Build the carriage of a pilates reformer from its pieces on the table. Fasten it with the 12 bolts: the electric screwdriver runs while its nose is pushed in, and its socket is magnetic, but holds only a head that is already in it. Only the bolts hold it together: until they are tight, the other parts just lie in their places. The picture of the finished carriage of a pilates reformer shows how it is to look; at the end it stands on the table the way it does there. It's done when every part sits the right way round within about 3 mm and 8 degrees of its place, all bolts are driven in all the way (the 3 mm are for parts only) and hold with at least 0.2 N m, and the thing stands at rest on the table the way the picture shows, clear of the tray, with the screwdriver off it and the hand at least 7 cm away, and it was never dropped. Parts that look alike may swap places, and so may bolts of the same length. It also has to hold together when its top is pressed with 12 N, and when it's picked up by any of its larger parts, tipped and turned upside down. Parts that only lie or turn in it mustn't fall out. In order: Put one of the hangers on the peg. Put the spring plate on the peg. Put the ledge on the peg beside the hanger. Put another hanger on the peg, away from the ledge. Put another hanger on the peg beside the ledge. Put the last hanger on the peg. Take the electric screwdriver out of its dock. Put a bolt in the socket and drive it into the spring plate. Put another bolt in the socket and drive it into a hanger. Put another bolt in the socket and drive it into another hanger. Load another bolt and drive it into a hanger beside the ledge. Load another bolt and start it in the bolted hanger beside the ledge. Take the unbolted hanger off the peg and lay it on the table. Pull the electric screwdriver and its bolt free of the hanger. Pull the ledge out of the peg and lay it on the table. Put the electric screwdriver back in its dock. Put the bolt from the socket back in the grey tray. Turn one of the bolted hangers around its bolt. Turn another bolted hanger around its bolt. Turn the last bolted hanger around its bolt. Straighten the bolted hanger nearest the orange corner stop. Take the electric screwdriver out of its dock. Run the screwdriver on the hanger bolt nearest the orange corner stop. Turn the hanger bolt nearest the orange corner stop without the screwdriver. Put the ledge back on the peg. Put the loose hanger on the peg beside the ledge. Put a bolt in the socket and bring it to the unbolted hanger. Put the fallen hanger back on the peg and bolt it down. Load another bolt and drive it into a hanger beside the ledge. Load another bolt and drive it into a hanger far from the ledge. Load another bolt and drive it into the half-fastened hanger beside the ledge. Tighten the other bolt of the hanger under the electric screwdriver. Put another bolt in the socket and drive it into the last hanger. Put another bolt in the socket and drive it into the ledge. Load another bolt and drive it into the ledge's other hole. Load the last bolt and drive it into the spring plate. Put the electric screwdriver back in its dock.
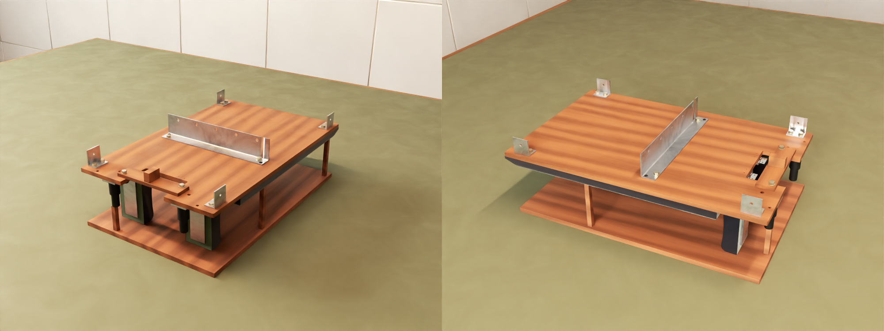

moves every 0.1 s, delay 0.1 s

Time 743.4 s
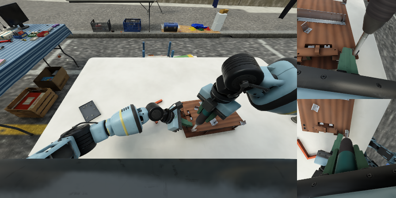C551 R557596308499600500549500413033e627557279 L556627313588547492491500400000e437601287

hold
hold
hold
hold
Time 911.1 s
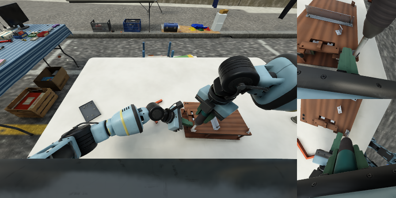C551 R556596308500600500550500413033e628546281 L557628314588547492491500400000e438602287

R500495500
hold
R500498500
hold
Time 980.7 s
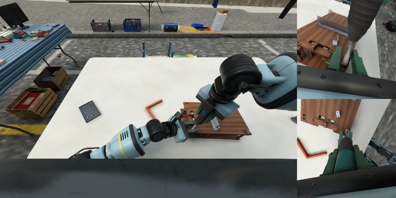C551 R556596307500600500550500413033e628546280 L560624309593531519520500402024e439616267

hold
hold
hold
hold
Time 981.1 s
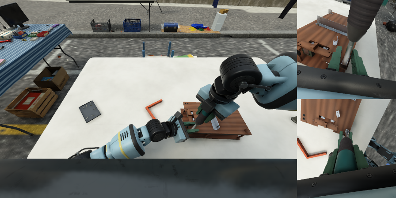C551 R556596307500600500550500413033e628546280 L560624309593531519520500402024e439616267

hold
hold
hold
hold
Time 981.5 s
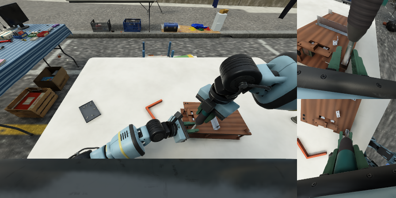C551 R556596307500600500550500413033e628546280 L560624309593531519520500402024e439616267

hold
hold
hold
L500500500500500500476
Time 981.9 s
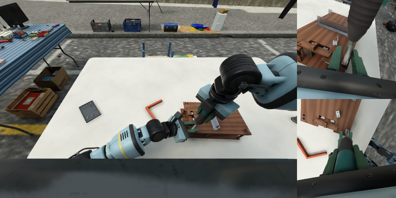C551 R556596307500600500550500413033e628546280 L560624309593531519520500402024e439616267

hold
hold
hold
hold
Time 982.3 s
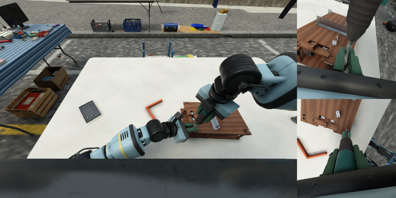C551 R556596307500600500550500413033e628546280 L560624308593531519520500402010e439616267

hold
hold
hold
hold
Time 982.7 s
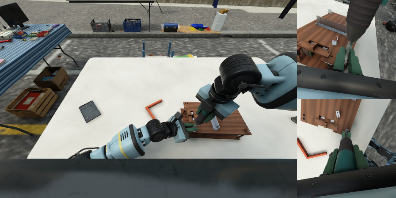C551 R556596307500600500550500413033e628546280 L560624308593531519520500402010e439616267

hold
hold
hold
hold
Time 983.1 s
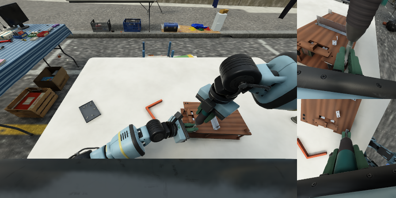C551 R556596307500600500550500413033e628546280 L560624308593531519520500402010e439616267

hold
hold
hold
hold
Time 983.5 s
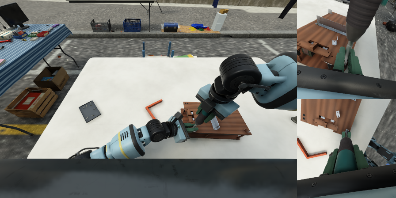C551 R556596307500600500550500413033e628546280 L560624308593531519520500402010e439616267

hold
hold
hold
hold
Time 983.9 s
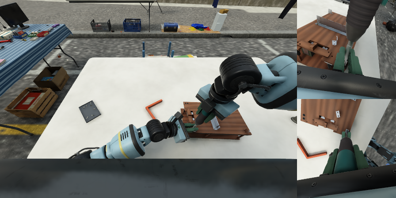C551 R556596307500600500550500413033e628546280 L560624308593531519520500402010e439616267

hold
L500500500500504500500e499497505
R500500500 L500500499500509500500e498493513
R500504500 L500500499500512500500
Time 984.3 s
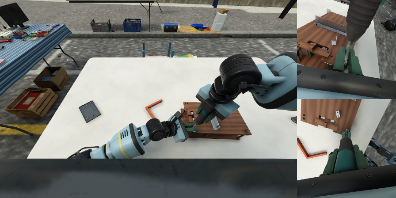C551 R556596307500600500550500413033e628546280 L560624308594531513514500401010e439615269

R500510500 L500500499500513500500
R500511500 L500500500500513500500
L500500500500512500500
R500503500 L500500500500512500500
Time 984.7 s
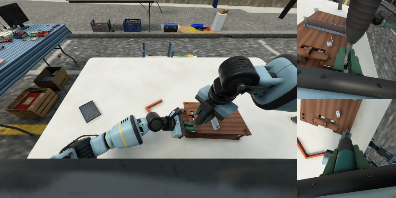C551 R556597307500600500550500414033e628547281 L560624308595531493493500400010e438609279

R500498500 L500500499500513501500
R499496500 L500500499500513501500
R499498500 L499500499500513500500
R500503500 L500500499500512500500
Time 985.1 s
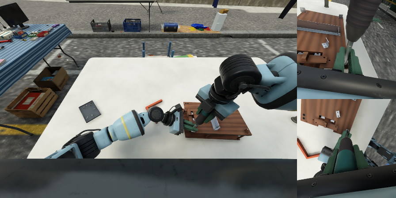C551 R556596307500600500550500413033e628546280 L560623307592531475473500404010e442606282

R500510500e500501499 L500499499500512500500
R500511500 L500499499500513500500
L500499499500513500500
R500503500 L500499499500512500500
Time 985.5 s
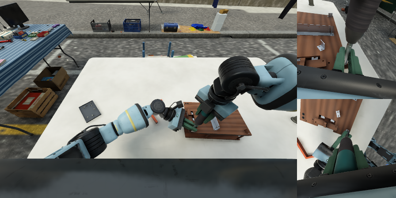C551 R556597307500600500550500414033e628546281 L560624306586530460458500409010e449602286

R500497500 L500500499500512500500
R500496500 L500499500500509500500
R500498500
hold
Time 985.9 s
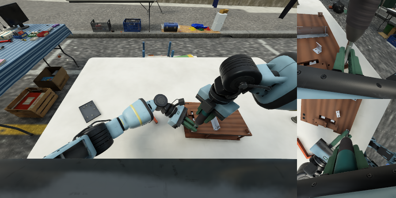C551 R556596307500600500550500413033e628546280 L559623306581530449446500416010e454599287

L500500500500500500500
hold
hold
hold
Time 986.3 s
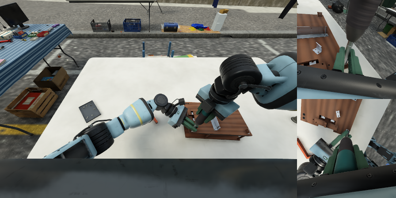C551 R556596307500600500550500413033e628546280 L559623306580530449446500416010e454599287

L500500500500500500514
R499499500
hold
hold
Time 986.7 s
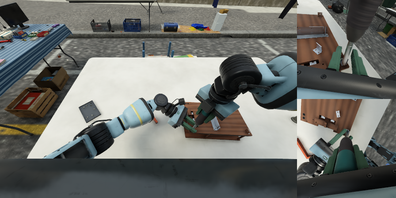C551 R556596307500600500550500413033e628546280 L560623306580530449446500416024e454598288

L500501501500496501500
L500501501500489501500
L500501501500484500500
L500500501500483500500
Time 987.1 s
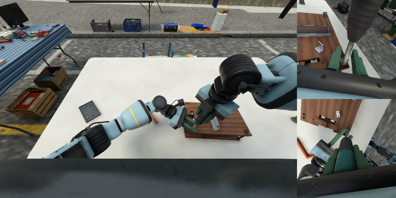C551 R556596307500600500550500413033e628546280 L560623306588531463461500408024e448602285

L501500502500483500500
L501500502500483500500
L500500502500483500500e481507493
L499500502500483500500
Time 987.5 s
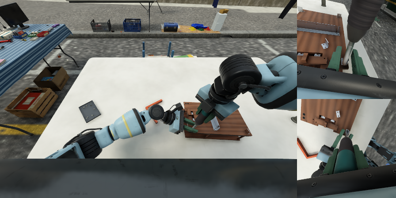C551 R556596307500600500550500413033e628546280 L560623307594532486486500401024e440606281

L500500502500483499500
L500500501500483499500
L501500500500483500500
L501500501500483500500e509524462
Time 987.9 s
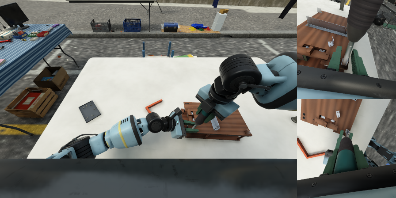C551 R556596307500600500550500413033e628546280 L560623308594531510511500401024e436611275

L500500502500486500500
L499500502
L499501502500498500500
R500499500 L500500501
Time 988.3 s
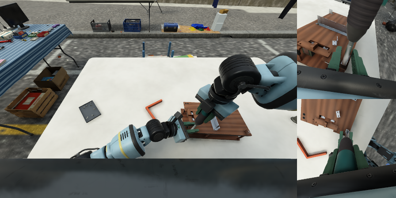C551 R556596307500600500550500413033e628546281 L560624309593531519520500402024e439617266

hold
hold
L500500500500500500476
hold
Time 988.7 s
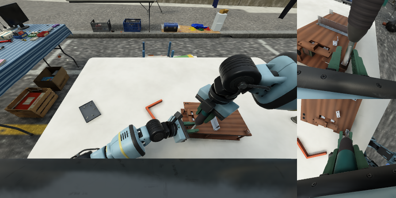C551 R556596307500600500550500413033e628546280 L560624309593531519520500402023e439617266

hold
hold
hold
hold
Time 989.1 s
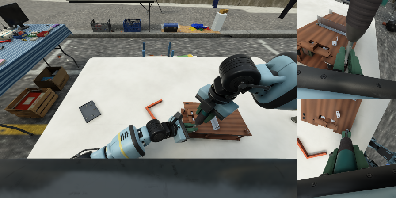C551 R556596307500600500550500413033e628546281 L560624308593531519520500402010e440617266

hold
hold
hold
hold
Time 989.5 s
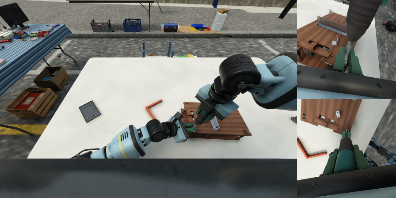C551 R556596307500600500550500413033e628546280 L560624308593531519520500402010e440617266

hold
hold
L499500501500501500500
L499500500500506500500e498496509
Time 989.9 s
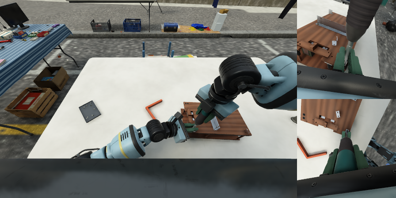C551 R556596307500600500550500413033e628546281 L560624308593531519519500402010e439617266

R500501499 L500500499499511500500e497492516
R500507500 L500500499500513500500
R501511500 L500500500500513500500
R501509500 L499500500500512501500
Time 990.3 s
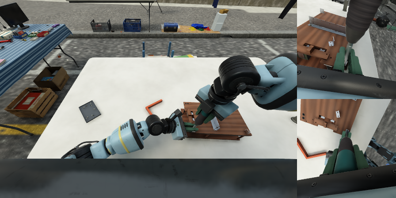C551 R556597307500600500551500414033e628546280 L560624308595531502502500400010e438612275

R501506500 L499499500499512501500
R501500500 L500499500499513500500
R500496501 L500499500500513500500
R500496501 L499500500500513500500
